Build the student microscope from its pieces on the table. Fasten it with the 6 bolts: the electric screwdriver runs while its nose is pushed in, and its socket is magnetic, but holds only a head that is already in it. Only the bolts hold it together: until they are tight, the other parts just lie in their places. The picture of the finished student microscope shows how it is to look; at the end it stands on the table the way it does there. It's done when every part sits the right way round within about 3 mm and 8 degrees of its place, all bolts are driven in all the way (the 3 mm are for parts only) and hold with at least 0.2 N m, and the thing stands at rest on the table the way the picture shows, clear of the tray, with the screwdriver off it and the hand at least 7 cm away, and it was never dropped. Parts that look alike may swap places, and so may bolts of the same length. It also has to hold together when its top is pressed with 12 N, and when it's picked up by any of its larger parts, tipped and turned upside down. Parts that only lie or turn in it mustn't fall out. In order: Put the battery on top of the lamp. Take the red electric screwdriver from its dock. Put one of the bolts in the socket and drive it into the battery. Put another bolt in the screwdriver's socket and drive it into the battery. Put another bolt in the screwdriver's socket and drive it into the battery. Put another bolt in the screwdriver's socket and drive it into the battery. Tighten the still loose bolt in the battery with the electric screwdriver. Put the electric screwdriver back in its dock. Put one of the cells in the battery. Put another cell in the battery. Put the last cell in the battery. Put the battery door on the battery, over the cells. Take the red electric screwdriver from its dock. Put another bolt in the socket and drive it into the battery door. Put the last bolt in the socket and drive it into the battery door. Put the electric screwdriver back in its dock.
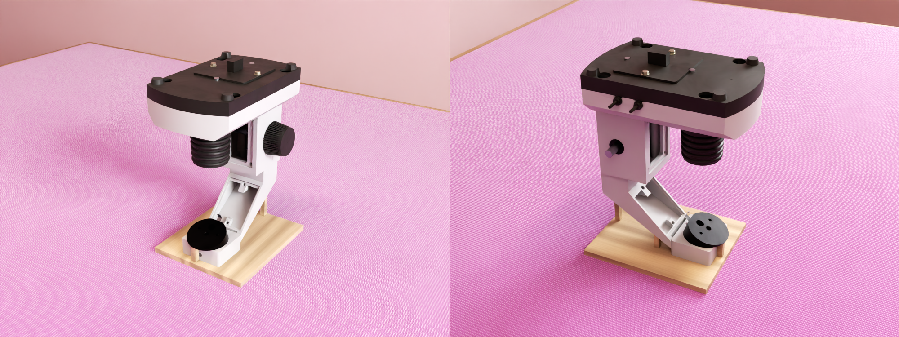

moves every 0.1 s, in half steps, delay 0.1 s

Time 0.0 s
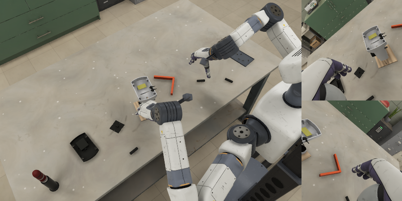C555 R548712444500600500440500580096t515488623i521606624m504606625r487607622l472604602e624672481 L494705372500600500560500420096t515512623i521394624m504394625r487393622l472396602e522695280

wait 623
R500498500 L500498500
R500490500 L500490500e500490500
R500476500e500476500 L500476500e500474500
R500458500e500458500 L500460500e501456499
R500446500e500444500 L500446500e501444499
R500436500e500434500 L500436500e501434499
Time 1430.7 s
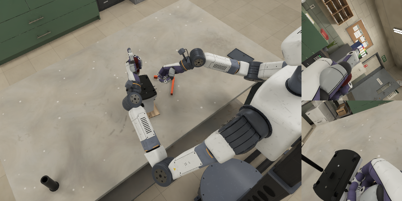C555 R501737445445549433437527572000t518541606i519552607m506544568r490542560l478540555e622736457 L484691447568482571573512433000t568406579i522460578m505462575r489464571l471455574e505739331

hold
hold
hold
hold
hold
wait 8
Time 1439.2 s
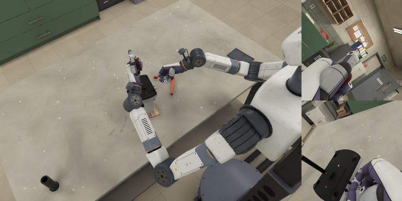C555 R501737445445549433437527572000t518541606i519552607m506544568r490542560l478540555e622736457 L485693447568482571573512433000t568406579i522460578m505462575r489464571l471455574e507740331

hold
hold
hold
Le519518520
hold
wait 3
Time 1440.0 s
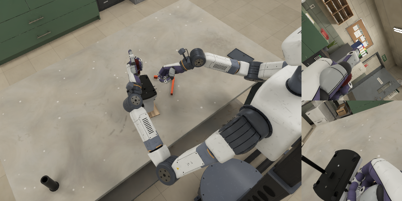C555 R501737445445549433437527572000t518541606i519552607m506544568r490542560l478540555e622736457 L485693447568482571573512433000t568406579i522460578m505462575r489464571l471455574e509742333

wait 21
L500500500
L500496500
L499496501
L497498503i500501496
Lr500500495
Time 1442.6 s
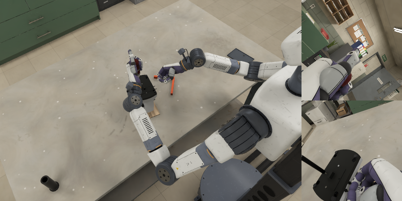C555 R501737445445549433437527572000t518541606i519552607m506544568r490542560l478540555e622736457 L484693447568482571573512433000t568406579i522460578m505462575r489465571l471455574e509742333

L500500503
L499500501m500499494
L496502502l500501498
hold
L499502499
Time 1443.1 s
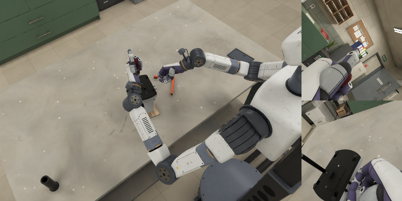C555 R501737445445549433437527572000t518541606i519552607m506544568r490542560l478540555e622736457 L484693447568482571573512433000t568406579i522460578m505463574r489465570l471455574e509742334

L500502497m500499494
L501502496i500501496
hold
L504498498
hold
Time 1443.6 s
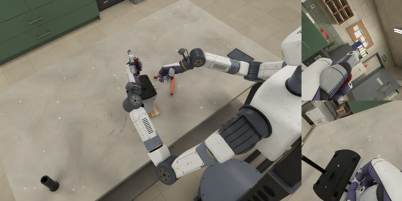C555 R501737445445549433437527572000t518541606i519552607m506544568r490542560l478540555e622736457 L484694447568481571573512433000t568406579i522461578m505463574r489465570l471455574e509742334

L503500503
L500502503
L497502503m500499494
L497502500
L499502499
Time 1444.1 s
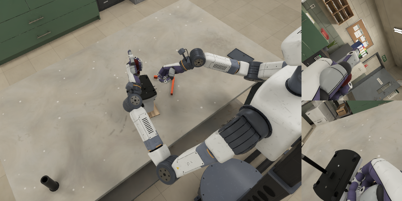C555 R501737445445549433437527572000t518541606i519552607m506544568r490542560l478540555e622736457 L484694447568482571573512433000t568406579i522461578m505463574r489465570l471455574e509743334

hold
L500502497
L501502499
L501502499
L503502500
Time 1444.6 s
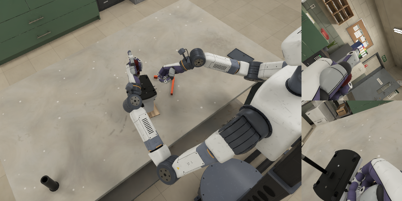C555 R501737445445549433437527572000t518541606i519552607m506544568r490542560l478540555e622736457 L484695447568482571573512433000t568406579i522461578m505463574r489465570l471455574e510743334

hold
hold
L499502501i500501495
hold
hold
Lr500499495
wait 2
Le533526538
hold
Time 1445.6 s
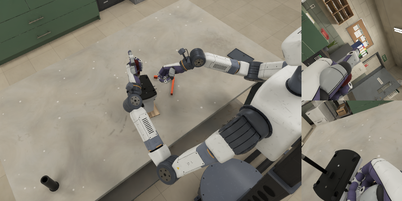C555 R501737445445549433437527572000t518541606i519552607m506544568r490542560l478540555e622736457 L484695447568482571573512433000t568406579i522461578m505463574r489465570l471455574e511744336

hold
hold
hold
hold
hold
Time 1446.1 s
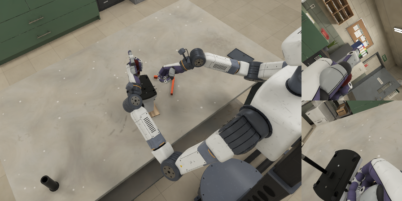C555 R501737445445549433437527572000t518541606i519552607m506544568r490542560l478540555e622736457 L484695447568482571573512433000t568406579i522461577m505463574r489465570l471455574e514746339

hold
hold
hold
hold
hold
hold
hold
Lm500499494
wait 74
L500504500
L500506500
hold
L499506501
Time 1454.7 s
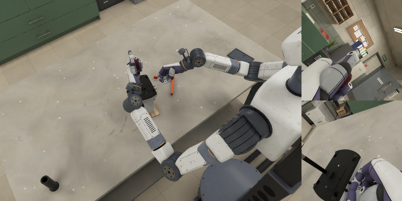C555 R501737445445549433437527572000t518541606i519552607m506544568r490542560l478540555e622736457 L484695447568482571573513433000t568406579i522461577m505463574r489466570l471455574e514746339

L499506501
hold
hold
L499506501
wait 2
L500506500
hold
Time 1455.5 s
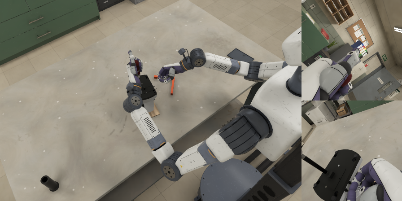C555 R501737445445549433437527572000t518541606i519552607m506544568r490542560l478540555e622736457 L484695447568483571573513433000t568406579i522461577m505463574r489466570l471455574e514746339

L499508499
hold
hold
hold
hold
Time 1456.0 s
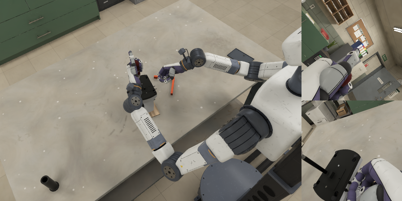C555 R501737445445549433437527572000t518541606i519552607m506544568r490542560l478540555e622736457 L484696447568483571573513433000t568406579i522461577m505463574r489466570l471455574e514746339

L497508500
hold
hold
hold
hold
